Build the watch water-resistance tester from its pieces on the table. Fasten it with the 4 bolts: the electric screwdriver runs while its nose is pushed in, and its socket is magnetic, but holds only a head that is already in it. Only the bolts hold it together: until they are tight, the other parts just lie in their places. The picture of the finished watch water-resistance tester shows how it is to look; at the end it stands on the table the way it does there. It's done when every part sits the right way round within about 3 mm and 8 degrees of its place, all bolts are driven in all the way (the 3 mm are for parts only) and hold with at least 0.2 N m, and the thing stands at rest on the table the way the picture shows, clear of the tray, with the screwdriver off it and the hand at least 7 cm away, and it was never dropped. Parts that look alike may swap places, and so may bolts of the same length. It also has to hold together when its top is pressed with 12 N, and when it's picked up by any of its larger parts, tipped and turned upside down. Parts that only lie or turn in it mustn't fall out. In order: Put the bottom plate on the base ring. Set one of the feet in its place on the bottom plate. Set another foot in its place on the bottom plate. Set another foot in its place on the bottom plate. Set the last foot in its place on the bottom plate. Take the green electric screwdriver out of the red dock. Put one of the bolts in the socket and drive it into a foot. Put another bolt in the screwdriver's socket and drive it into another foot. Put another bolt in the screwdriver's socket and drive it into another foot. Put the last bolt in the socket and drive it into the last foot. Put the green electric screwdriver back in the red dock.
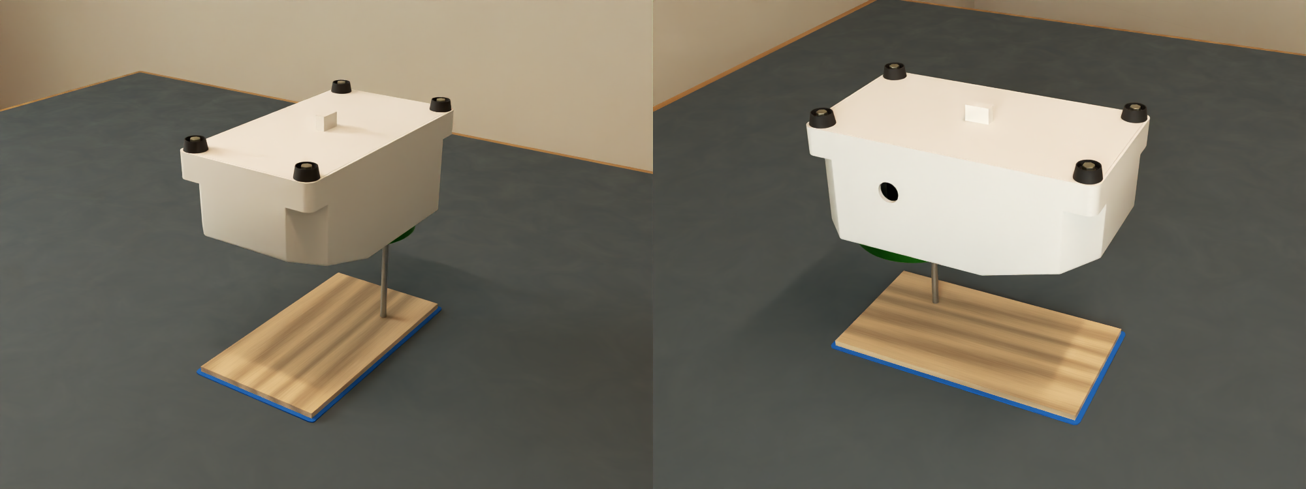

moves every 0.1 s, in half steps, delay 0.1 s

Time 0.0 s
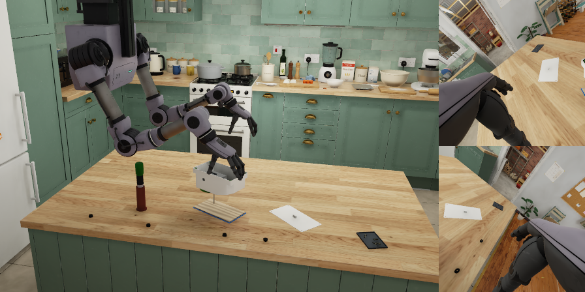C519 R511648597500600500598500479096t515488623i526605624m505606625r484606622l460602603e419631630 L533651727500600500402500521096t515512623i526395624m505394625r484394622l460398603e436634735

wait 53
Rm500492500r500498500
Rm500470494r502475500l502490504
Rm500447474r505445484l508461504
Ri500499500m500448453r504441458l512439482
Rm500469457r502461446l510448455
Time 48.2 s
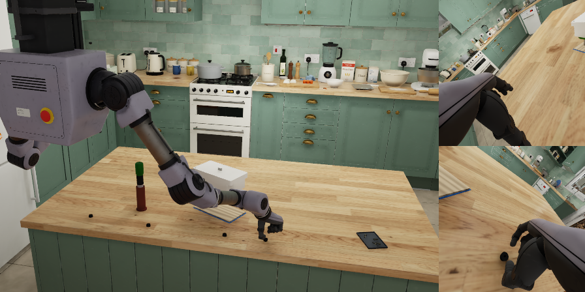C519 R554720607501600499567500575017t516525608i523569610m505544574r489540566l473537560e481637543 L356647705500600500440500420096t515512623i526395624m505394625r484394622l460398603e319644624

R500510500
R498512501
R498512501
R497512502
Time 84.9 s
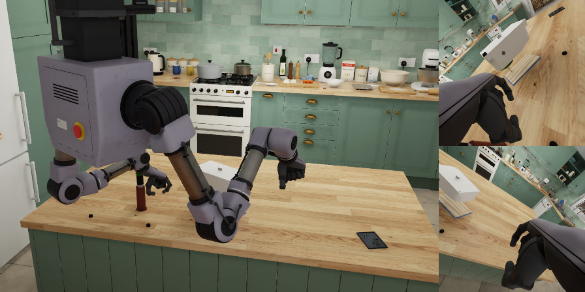C519 R562647568500600500546500589017t515524608i523569610m505544574r489540566l473537559e504644499 L441697645500600500421500439017t515476609i523432610m505456574r489460566l473463559e376650565

L457560465500488500500
L471554477500492500500
L484552487
L493548495
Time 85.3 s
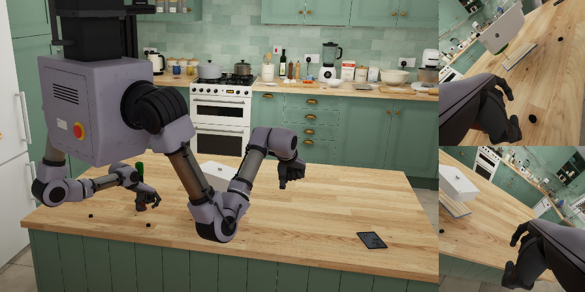C519 R562647568500600500546500589017t515524608i523569610m505544574r489540566l473537559e504644499 L432710638501600499426500433017t515476609i523432610m505456574r489460566l473463559e369648556

L500540500
L501526502
hold
hold
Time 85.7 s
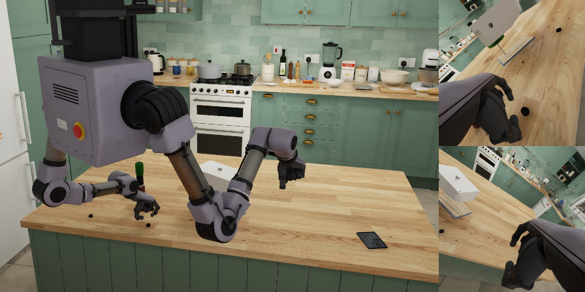C519 R562647568500600500546500589017t515524608i523569610m505544574r489540566l473537559e504644499 L431718637500600499426500432017t515476609i523432610m505456574r489460566l473463559e370648557

hold
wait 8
L500502500
L500506497
L503508495
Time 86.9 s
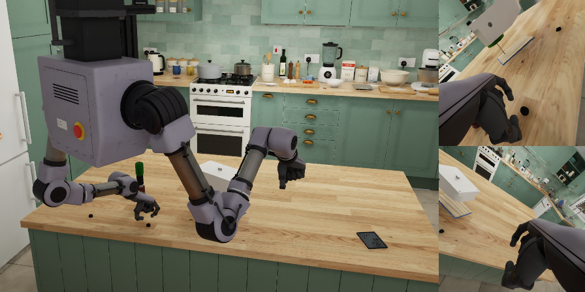C519 R562647568500600500546500589017t515524608i523569610m505544574r489540566l473537559e504644499 L431719637500600500426500433017t515476609i523432610m505456574r489460566l473463559e370648557

L503510495
L503510498
L502510496
L502510496
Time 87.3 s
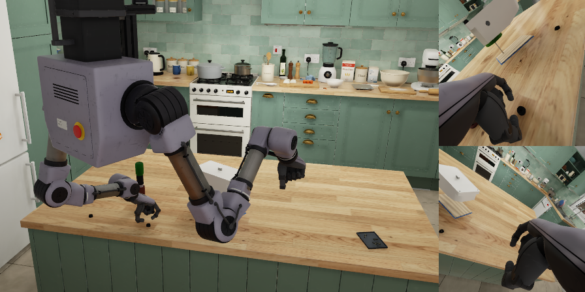C519 R562647568500600500546500589017t515524608i523569610m505544574r489540566l473537559e504644499 L432721636500600500426500433017t515476609i523432610m505456574r489460566l473463559e372648556

L503510495
L503510498
L502510496
L502512496
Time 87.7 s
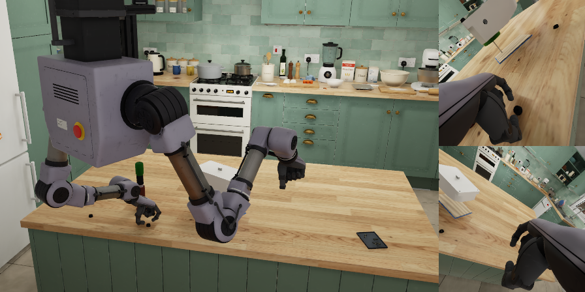C519 R562647568500600500546500589017t515524608i523569610m505544574r489540566l473537559e504644499 L432723635500600500426500432017t515476609i523432610m505456574r489460566l473463559e372648556

L502510499
L503510500
L501510502
L500508500
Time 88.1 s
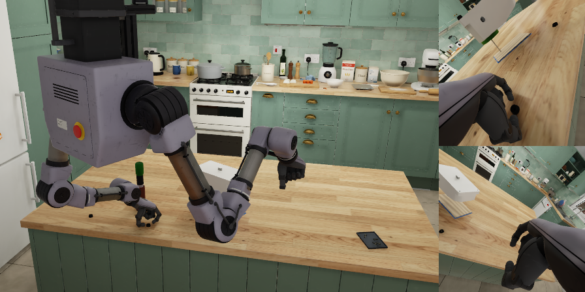C519 R562647568500600500546500589017t515524608i523569610m505544574r489540566l473537559e504644499 L433725635500600500426500432017t515476609i523432610m505456574r489460566l473463559e373649556

L500506500
L500506500
L500500500
hold
hold
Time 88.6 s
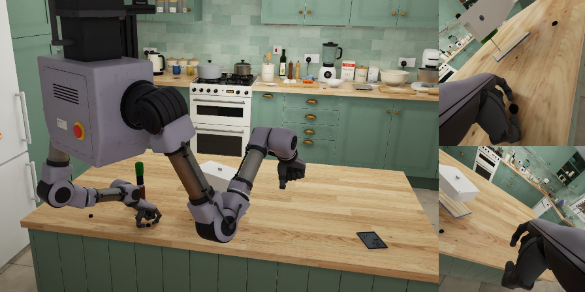C519 R562647568500600500546500589017t515524608i523569610m505544574r489540566l473537559e504644499 L433726635500600500426500432017t515476608i523432610m505456574r489460566l473463559e374649557

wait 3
Lt500498500i500501500
Lt500495500i499505500
hold
Li499505500
Lt500498500i499505500
Li499505500
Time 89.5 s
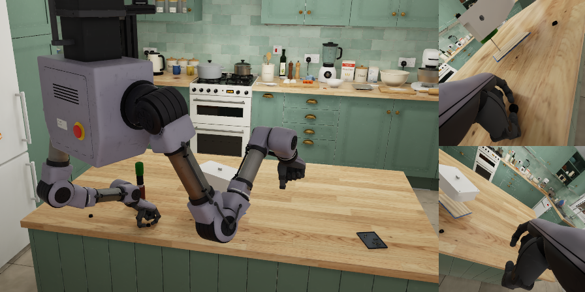C519 R562647568500600500546500589017t515524608i523569610m505544574r489540566l473537559e504644499 L433726635500600500426500432009t515471608i522437610m505456574r489460566l473463559e374649557

Lt500498500i500505500
Lt500497500i500505500
Lt500501500i500501500
Lt500499499i500502498m500500499r500500499l500500499
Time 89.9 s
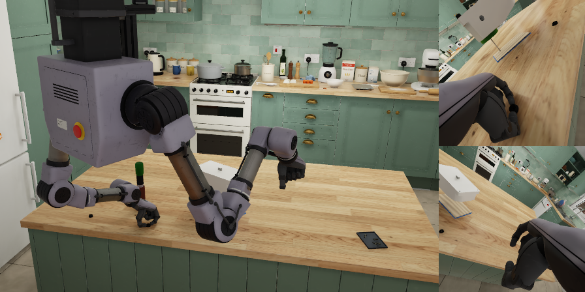C519 R562647568500600500546500589017t515524608i523569610m505544574r489540566l473537559e504644499 L433726635500600500426500432005t515470609i522442610m505456574r489460566l473463559e374649557

Lm500500497r500500497l500500498
Lt501496499i500503499
Lm500500497r500500497l500500498
Lm500500497r500499498l500499498
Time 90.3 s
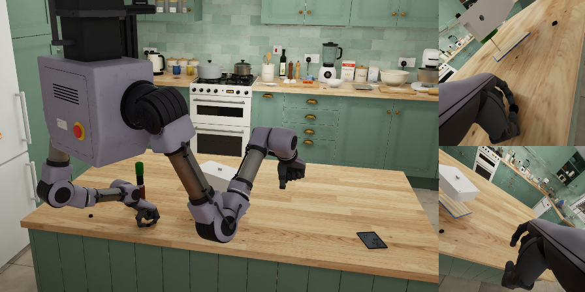C519 R562647568500600500546500589017t515524608i523569610m505544574r489540566l473537559e504644499 L433726635500600500426500432005t515470608i522443609m505456571r489460563l473463557e374649557

Lr500499498
hold
Ll500500499
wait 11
Lt500497499
hold
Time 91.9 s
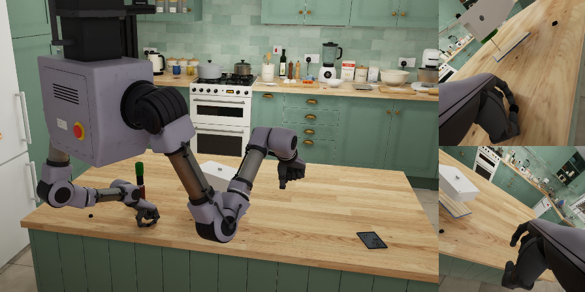C519 R562647568500600500546500589017t515524608i523569610m505544574r489540566l473537559e504644499 L433726635500600500426500432005t515470609i522443610m505456569r488459561l473462555e374649556

hold
hold
Lt501497499
hold
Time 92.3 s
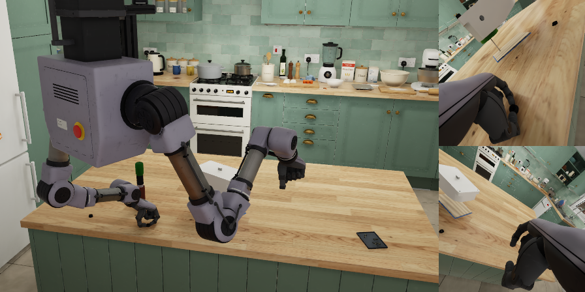C519 R562647568500600500546500589017t515524608i523569610m505544574r489540566l473537559e504644499 L433726635500600500426500432005t515470608i522443610m505456569r488459561l473462555e374649556

hold
L500496500
L500478500
L501460502
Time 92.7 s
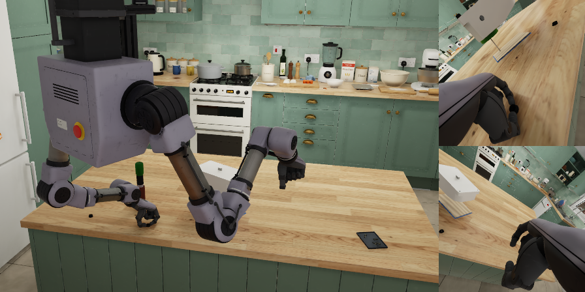C519 R562647568500600500546500589017t515524608i523569610m505544574r489540566l473537559e504644499 L433725635500600500426500432005t515470608i522443610m505456569r488459561l473462555e373649556

L505444503
L513438510500502500500
L522438518500504500500
L528442529500506500500
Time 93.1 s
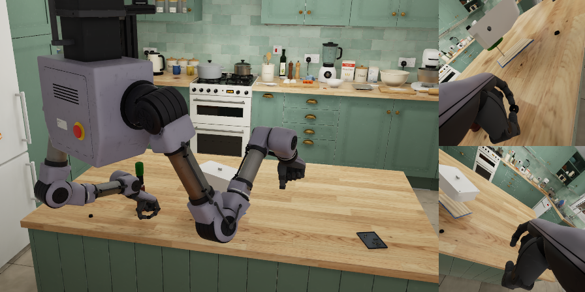C519 R562647568500600500546500589017t515524608i523569610m505544574r489540566l473537559e504644499 L434715636500600500426500433005t515470608i522443610m505456569r488459561l473462555e373648555

L530442532500506500500
L530440532500506500500
L534440530500506500500
L535444528500506500500
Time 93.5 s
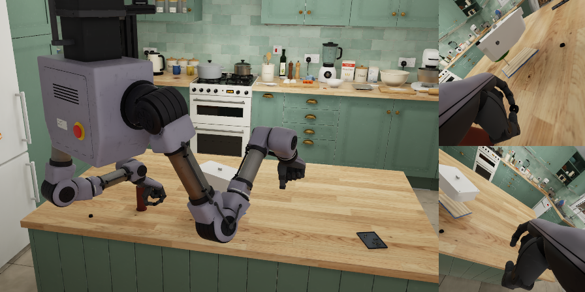C519 R562647568500600500546500589017t515524608i523569610m505544574r489540566l473537559e504644499 L440702642501600500423500436005t515470608i522443610m505456569r488459561l473462555e376650560

L535444531500506500500
L533444532500506500500
L532444531498506501500
L532442531498508501500
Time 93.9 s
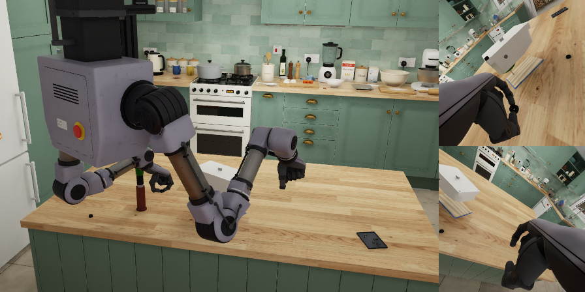C519 R562647568500600500546500589017t515524608i523569610m505544574r489540566l473537559e504644499 L447691648500600500420501439005t515470608i522443610m505456569r488459561l473462555e383651568

L532442531500508500500
L530444532500506500500
L532444531500506500500
L535440531500506500500
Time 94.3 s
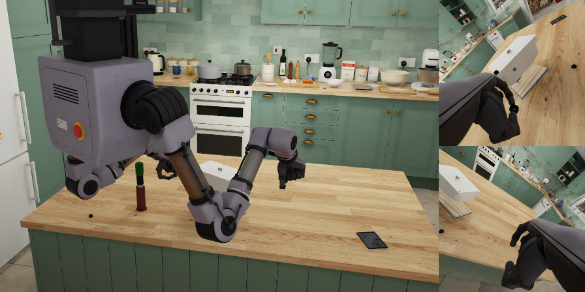C519 R562647568500600500546500589017t515524608i523569610m505544574r489540566l473537559e504644499 L454679655500600500417500444005t515470608i522443610m505456569r488459561l473462555e391651578

L532440531500506500500
L532446531500506500500
L533452535500506500500
L537460537499508498500
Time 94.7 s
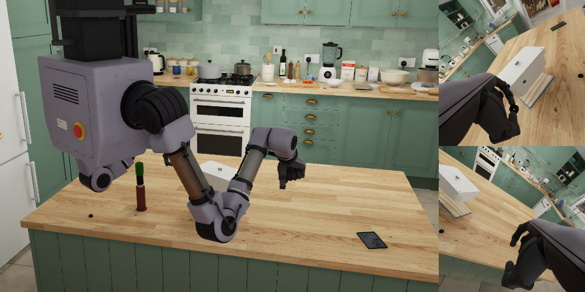C519 R562647568500600500546500589017t515524608i523569610m505544574r489540566l473537559e504644499 L461667661500600500415500447005t515470608i522443610m505456569r488459561l473462555e399649588

L542470541500508500500
L546478542500508500500
L550488544500510500500
L549494546502510499500
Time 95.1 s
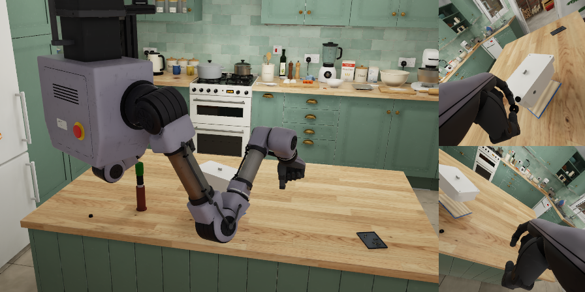C519 R562647568500600500546500589017t515524608i523569610m505544574r489540566l473537559e504644499 L470660670500600500412500452005t515470608i522443610m505456569r488459561l473462555e408644598

L551498549502510499500
L551498549502510499500
L552500550502510499500
L554500552502510499500
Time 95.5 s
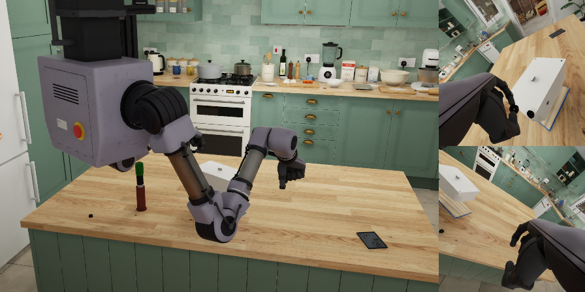C519 R562647568500600500546500589017t515524608i523569610m505544574r489540566l473537559e504644499 L480659680500600500409500459005t515470608i522443610m505456569r488459561l473462555e417637608

L554502552500510500500
L553502548502508499500
L547506544502508499500
L538516536502506499500
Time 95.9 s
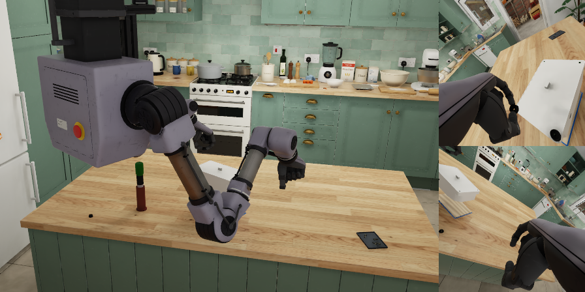C519 R562647568500600500546500589017t515524608i523569610m505544574r489540566l473537559e504644499 L491659690500600499406500466005t515470608i522443610m505456569r488459561l473462555e426626618

L524528524502504499500
L511540511
L502542503
L500534500
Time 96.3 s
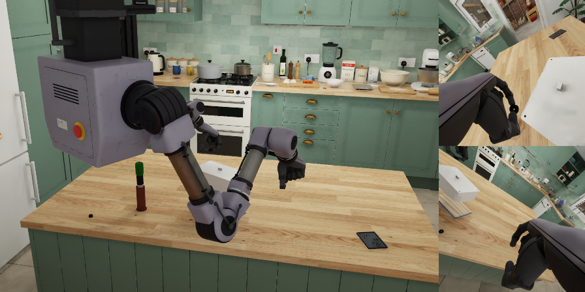C519 R562647568500600500546500589017t515524608i523569610m505544574r489540566l473537559e504644499 L497666696501600499405500469005t515470608i522443610m505456569r488459561l473462555e431619623

L500518500
hold
hold
Li500503498
